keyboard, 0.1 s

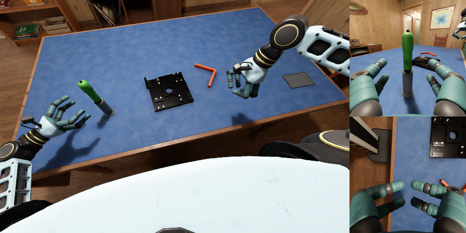R 225 418 312, -25 97 -8, -33 0 95, 9, tips 19 -13 109, 19 13 109, -19 13 109, -19 -13 109. L -382 453 261, 62 1 78, 78 0 -62, 83, tips 19 50 131, 19 -49 131, -19 -49 131, -19 50 131. Base. Camera 1369, 0 90 44, 100 0 0

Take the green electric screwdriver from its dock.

R> x1 L> d1 w1 x11 thumb 0 -7 0 index 0 6 0 middle 0 6 0 ring 0 -6 0
